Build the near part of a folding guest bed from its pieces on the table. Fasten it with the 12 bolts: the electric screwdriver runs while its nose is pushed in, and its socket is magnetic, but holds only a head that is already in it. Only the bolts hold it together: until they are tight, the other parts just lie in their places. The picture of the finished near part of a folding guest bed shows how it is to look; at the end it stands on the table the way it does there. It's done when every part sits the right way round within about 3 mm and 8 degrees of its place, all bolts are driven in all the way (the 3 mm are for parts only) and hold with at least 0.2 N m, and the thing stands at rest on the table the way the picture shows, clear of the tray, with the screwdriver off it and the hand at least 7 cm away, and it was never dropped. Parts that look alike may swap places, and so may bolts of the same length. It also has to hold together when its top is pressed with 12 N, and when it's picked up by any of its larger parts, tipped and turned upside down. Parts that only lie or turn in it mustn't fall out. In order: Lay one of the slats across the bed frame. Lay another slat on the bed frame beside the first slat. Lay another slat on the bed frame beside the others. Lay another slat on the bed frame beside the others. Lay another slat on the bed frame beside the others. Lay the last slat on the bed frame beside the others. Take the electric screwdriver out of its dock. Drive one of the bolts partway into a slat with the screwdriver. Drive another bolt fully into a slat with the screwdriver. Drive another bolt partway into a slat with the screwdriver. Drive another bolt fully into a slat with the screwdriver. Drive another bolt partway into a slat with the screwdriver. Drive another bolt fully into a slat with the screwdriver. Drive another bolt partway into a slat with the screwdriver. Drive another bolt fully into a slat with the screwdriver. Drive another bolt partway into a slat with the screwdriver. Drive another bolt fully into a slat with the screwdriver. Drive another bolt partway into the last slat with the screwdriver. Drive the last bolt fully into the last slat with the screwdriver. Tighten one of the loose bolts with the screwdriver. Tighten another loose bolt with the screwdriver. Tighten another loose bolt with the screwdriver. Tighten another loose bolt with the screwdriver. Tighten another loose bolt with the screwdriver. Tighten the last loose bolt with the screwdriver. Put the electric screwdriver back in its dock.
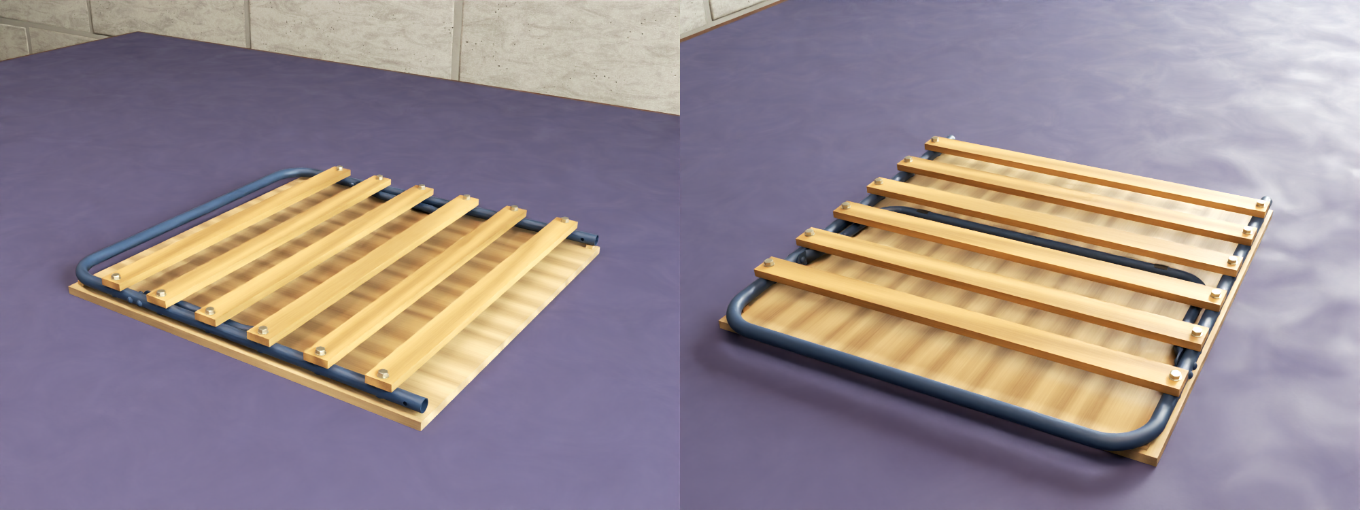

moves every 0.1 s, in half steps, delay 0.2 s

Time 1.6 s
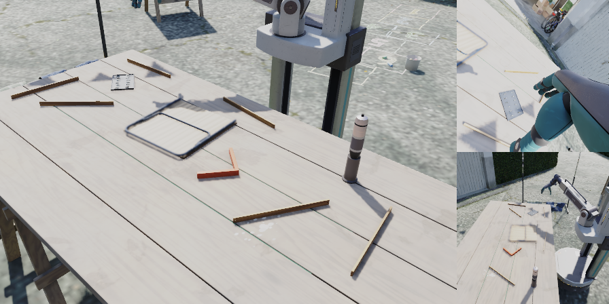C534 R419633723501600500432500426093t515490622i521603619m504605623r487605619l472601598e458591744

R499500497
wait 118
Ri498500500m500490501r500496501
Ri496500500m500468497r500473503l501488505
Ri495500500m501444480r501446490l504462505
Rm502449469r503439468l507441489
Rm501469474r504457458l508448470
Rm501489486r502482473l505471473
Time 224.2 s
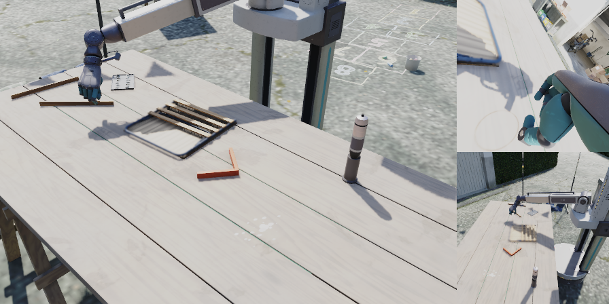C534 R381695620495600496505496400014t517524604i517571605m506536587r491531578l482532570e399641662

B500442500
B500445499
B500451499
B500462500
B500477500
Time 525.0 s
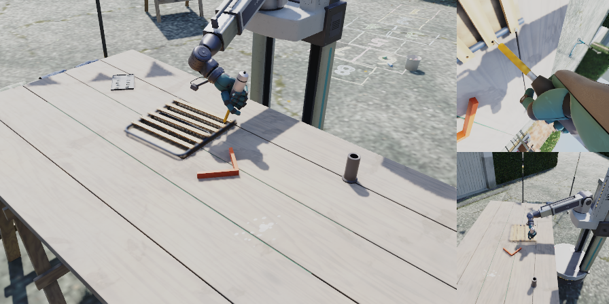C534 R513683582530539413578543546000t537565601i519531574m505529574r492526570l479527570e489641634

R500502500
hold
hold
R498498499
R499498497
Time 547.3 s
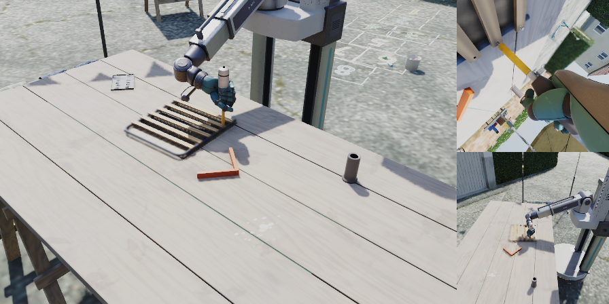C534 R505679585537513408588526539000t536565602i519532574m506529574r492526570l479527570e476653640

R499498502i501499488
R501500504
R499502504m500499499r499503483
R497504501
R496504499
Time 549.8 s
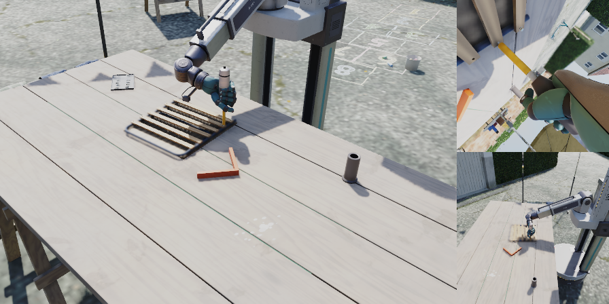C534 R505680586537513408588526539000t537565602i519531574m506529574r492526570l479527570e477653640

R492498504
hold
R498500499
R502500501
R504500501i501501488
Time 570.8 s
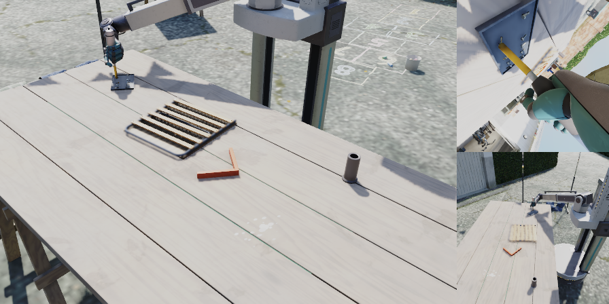C534 R374685693461513409590526465000t536565602i519531573m506529574r492526569l479527570e393660746

hold
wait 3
Rl504501481
Rm500500499
Rr500503484
hold
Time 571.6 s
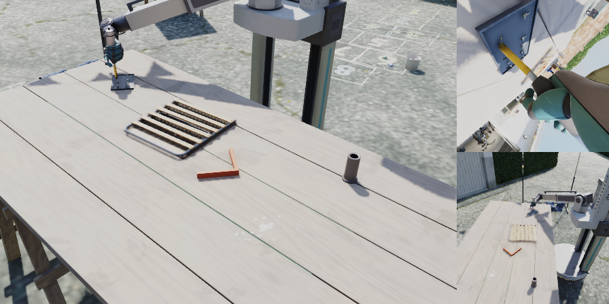C534 R374685693461513409590526465000t536565602i519531573m506529574r491526569l479527570e393660746

R498498499500502500500
R497490501500510500500t497504497
R498486506500520500500
R496490511500530500500
R497496514502538501500
R497496514502540501500t498503499
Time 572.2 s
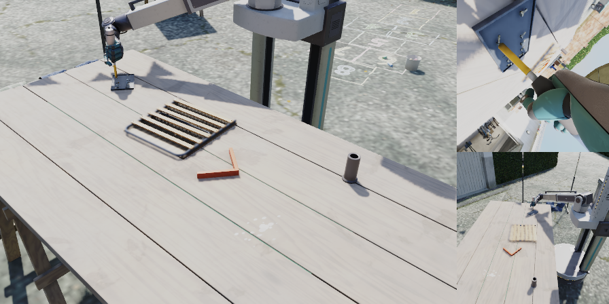C534 R373684693455512412587526459000t536566601i519531573m506529574r492526569l479527570e396658746

R495496513503540499500r501503483
R495498513501540498500l503500481
R496498511500542500500
R496498511502542501500
R494498511503540499500
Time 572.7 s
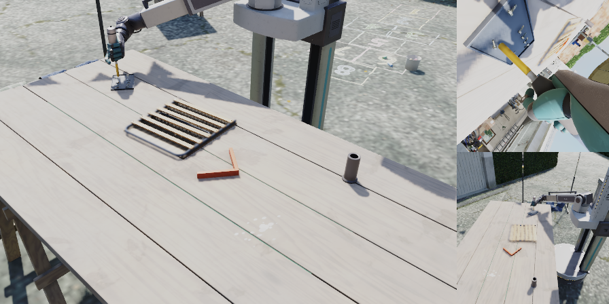C534 R371683697428513432569526432000t536565601i519531573m506529574r492526569l479527570e412657747

R494498511503540499500
R496500511503540499500r500503484
R496500511503542499500
R495498509501542498500
R495498509501540498500
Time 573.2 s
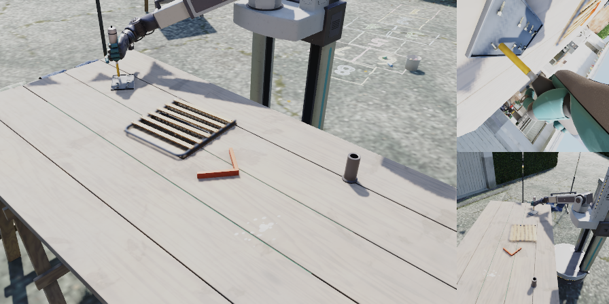C534 R369683702409513462540526412000t536565601i519531573m506529574r492526569l479527570e426656743

R493498508502540501500r499503483
R493498508502540501500
R495498509501538498500
R495498507501530498500
R497500503501522498500i501500489
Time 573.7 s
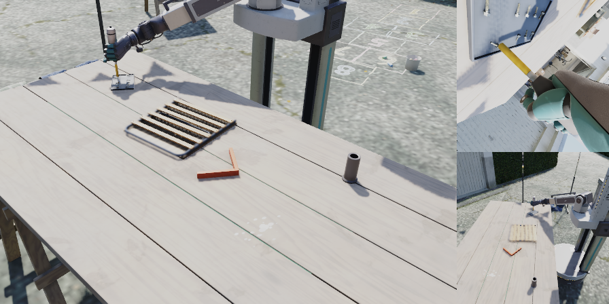C534 R366683706401512496507527404000t536565601i519531573m506529574r492526569l479527570e436656734

R498506499501512498500
R501508498
R501508498
R499506497
Rl504500481
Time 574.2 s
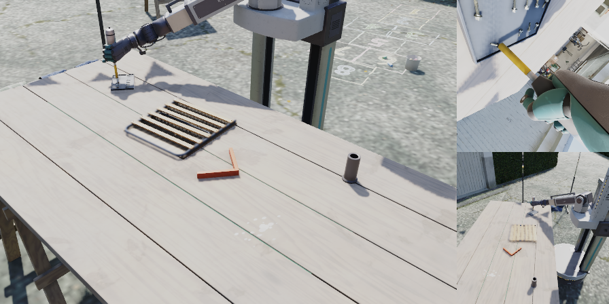C534 R365684708402513513491527404000t536565601i519531573m506529574r491526569l479527570e439656729

R499502497500496500500
R498502495500484500500r500503484
R497502490500472500500
R495502490500466500500l503502479
R497502490500464500500
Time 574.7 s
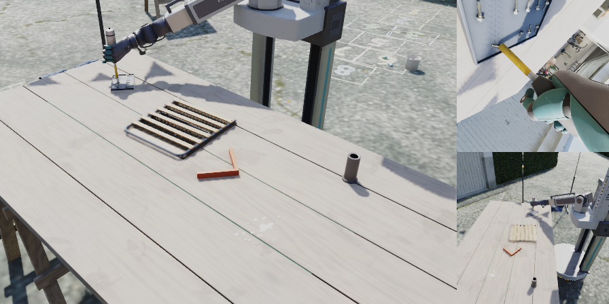C534 R365685707401513508496527404000t536565601i519531573m505529574r491526569l479527570e438656730

R497502490500462500500
R499500491500462500500
R499500491500462500500
R499502491500462500500
R501502492501462498500r501503484
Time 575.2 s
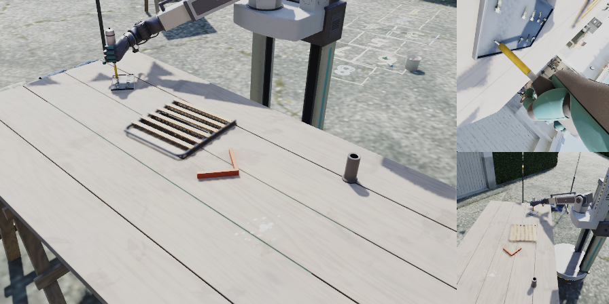C534 R365685703403513477525527407000t536565601i519531573m505529574r492526569l479527570e429657739

R501502492501462498500
R501502492500462500500t499503499
R502500494500462500500
R504502495500460500500l502501479
R504502495500460500500
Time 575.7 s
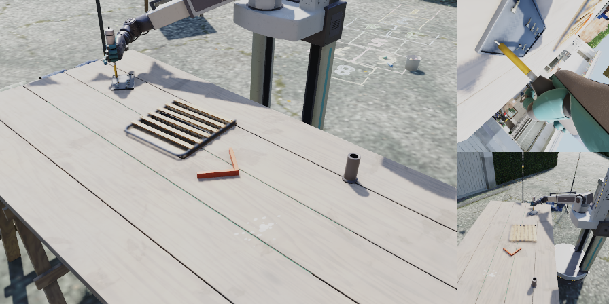C534 R367685700416513447554527420000t536565602i519531573m505529574r492526569l479527570e417658746

R504502495500462500500t498504498r500503483
R506500496500464500500
R505502498500466500500l503501479
R505502498501468498500
R504502499501470498500
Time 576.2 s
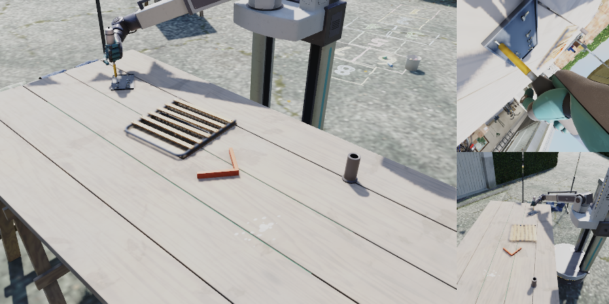C534 R369685699438513423577527442000t537565602i519531573m505529574r492526569l479527570e403659750

R505500498500474500500l503502478
R504500499500478500500r499503484
R504500499500482500500t498504497
R504502501
R501502498l504501478
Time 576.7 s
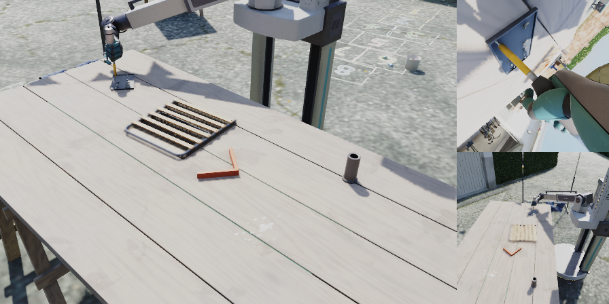C534 R372685698458513410589526462000t537565602i519531573m505529574r492526569l479527570e392659751

R496500494
R494500492l505500479
R498502495
R502502501
Rt497503499r500503483l504500479
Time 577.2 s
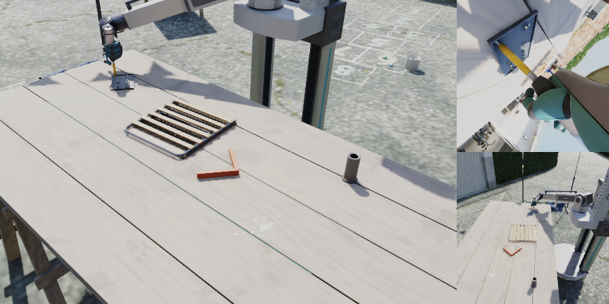C534 R372685698462513409590526466000t537566601i519531573m505529574r491526569l479527570e390660750

hold
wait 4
Rl503500480
hold
hold
Rr501503483
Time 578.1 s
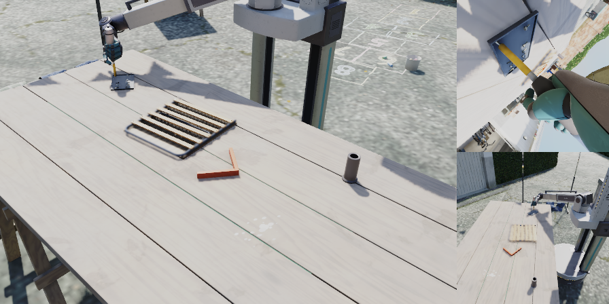C534 R372685698462513409590526466000t536565602i519531573m505529574r492526569l479527570e390660750

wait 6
Rr500503483
Rt498503498
R500496500498504499500
R497488501498510499500
R496486505500518500500
